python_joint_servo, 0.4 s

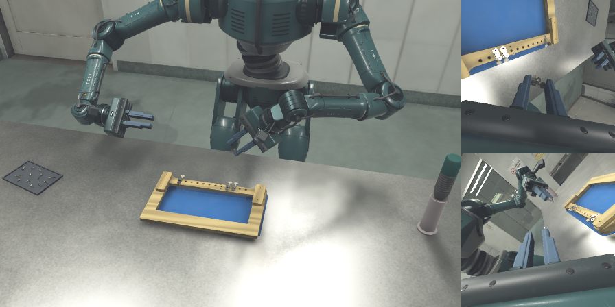R joints 20 66 -46 81 -16 81 -80, 381 -276 141, 2 100 0, 81 -1 -59, 16. L joints 48 32 -58 102 83 -66 31, 436 -2 134, -2 -70 -72, -38 -66 65, 24. Torso joints 385. Base. Camera 1362 201 832, -77 -18 -61, -23 97 0
right.servo_j([0.347, 1.158, -0.795, 1.415, -0.276, 1.415, -1.394])
right.gripper.move(0.016)
left.servo_j([0.846, 0.556, -1.006, 1.781, 1.445, -1.158, 0.545])
left.gripper.move(0.024)
torso.move(0.385)
base.move(0.000, 0.000, 0.000)

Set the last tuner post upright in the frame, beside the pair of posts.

right.servo_j([0.346, 1.153, -0.794, 1.388, -0.277, 1.441, -1.402])
left.servo_j([1.044, 0.417, -1.193, 1.673, 1.304, -1.330, 0.248])
left.gripper.move(0.017)
torso.move(0.387)
